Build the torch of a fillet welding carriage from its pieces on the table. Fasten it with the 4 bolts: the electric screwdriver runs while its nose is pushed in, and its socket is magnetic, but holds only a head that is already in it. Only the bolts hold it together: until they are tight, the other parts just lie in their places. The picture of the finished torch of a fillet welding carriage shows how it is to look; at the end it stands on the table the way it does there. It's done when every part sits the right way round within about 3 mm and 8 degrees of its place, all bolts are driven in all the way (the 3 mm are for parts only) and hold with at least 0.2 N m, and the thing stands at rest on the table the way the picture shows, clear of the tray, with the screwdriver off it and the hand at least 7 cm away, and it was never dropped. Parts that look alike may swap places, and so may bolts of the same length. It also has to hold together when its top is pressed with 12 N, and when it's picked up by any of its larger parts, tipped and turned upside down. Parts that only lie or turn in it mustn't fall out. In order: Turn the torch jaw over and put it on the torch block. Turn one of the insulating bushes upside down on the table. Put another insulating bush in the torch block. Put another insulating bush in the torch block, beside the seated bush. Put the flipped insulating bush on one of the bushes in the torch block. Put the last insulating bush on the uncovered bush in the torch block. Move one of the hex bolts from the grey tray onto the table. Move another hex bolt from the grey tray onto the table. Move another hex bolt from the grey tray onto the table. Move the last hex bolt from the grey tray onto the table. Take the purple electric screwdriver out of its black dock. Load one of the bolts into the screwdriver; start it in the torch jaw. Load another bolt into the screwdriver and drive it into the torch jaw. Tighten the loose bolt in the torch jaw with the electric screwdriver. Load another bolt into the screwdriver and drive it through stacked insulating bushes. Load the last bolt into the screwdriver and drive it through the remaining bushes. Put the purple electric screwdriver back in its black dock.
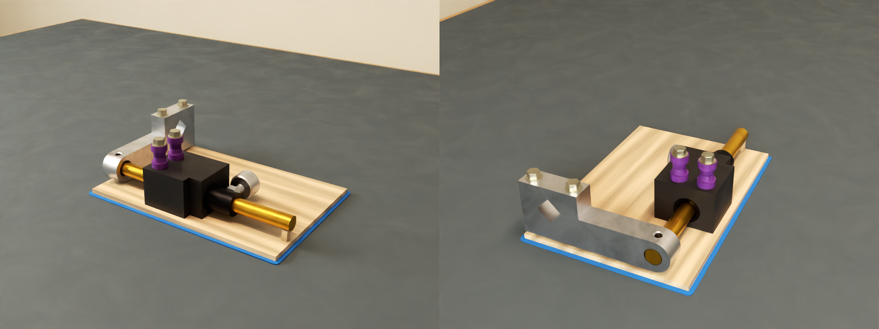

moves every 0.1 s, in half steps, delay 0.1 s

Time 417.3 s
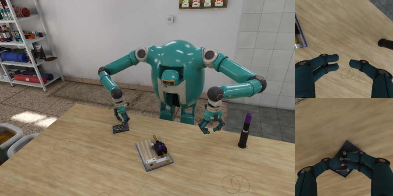C532 R438719524500600499577500436014t500484629i512515630m488515630e406651591 L569685448500600500599500513022t500520629i512481631m488481631e635638482

R500520500
R500520500
R500516500
R500512500500498500500
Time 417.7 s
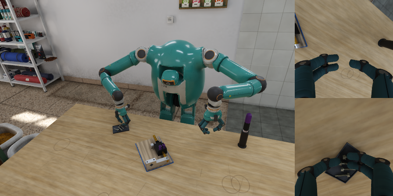C532 R438724524500600500577500436014t500484629i512515630m488515630e406653591 L569685448500600500599500513022t500520629i512481631m488481631e635638482

R500508500
R500506500
hold
hold
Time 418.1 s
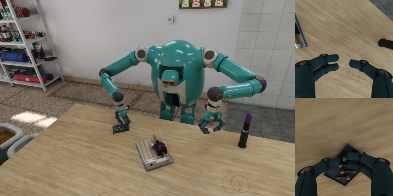C532 R438725524500600500577500437014t500484629i512515630m488515630e407654591 L569685448500600500599500513022t500520629i512481631m488481631e635638482

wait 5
R499502498
R499508498
R499508498500502500500
R500506500
R500506500
